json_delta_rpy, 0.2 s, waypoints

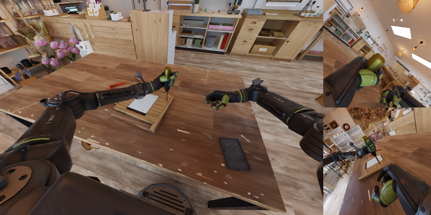R 534 -93 136, -70 57 -42, 63 78 0, 5, tips 17 32 107, 18 62 108, 6 43 74, -10 40 66, -21 39 59. L 600 80 223, 2 -100 9, -98 -3 -19, 0, tips 36 -65 102, 20 -35 72, 5 -34 72, -9 -29 69, -20 -28 68. Base. Head 17 47. Camera 101 24 534, 65 20 -73, 29 -96 0

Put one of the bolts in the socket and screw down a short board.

{"right": {"position": {"x": -0.1, "y": -0.1, "z": 0.1}, "thumb": {"thumb_x": 0.0, "thumb_y": 0.7, "thumb_z": -0.9}, "index": {"index_x": 0.0, "index_y": -0.2, "index_z": -0.1}, "middle": {"middle_x": -0.3, "middle_y": 0.4, "middle_z": -0.1}, "ring": {"ring_x": -0.1, "ring_y": 0.0, "ring_z": -0.8}, "little": {"little_x": 0.5, "little_y": 0.1, "little_z": -0.5}}, "left": {"position": {"x": -0.9, "y": -0.2, "z": -3.7}, "rotation": {"roll": 0.4, "pitch": 0.0, "yaw": 0.0}, "thumb": {"thumb_x": -2.7, "thumb_y": -9.5, "thumb_z": -6.2}, "index": {"index_x": 1.0, "index_y": -7.2, "index_z": -20.7}, "middle": {"middle_x": -0.2, "middle_y": -10.1, "middle_z": -19.9}, "ring": {"ring_x": -1.1, "ring_y": -13.0, "ring_z": -22.0}, "little": {"little_x": -1.9, "little_y": -11.1, "little_z": -18.9}}, "base": {"forward": 0.1, "left": -0.1, "turn_left": 0.0}, "head": {"pan": -0.1, "tilt": 0.0}}
